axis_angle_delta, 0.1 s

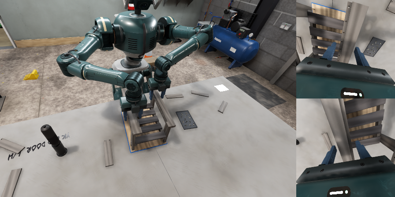R 518 -198 198, 1 0 -100, 12 99 0, 60. L 428 -23 198, 1 0 -100, 13 99 0, 58. Base. Camera 917 -358 735, -63 36 -69, 41 91 10

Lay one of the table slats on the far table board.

right position: -0.1 0.0 0.0; rotation: 0.43 0.90 -0.01 0.1; gripper: 6.0
left position: -0.1 0.0 0.0; rotation: 0.34 0.73 -0.59 0.2; gripper: 6.0
base: 0.0 0.0 0.0
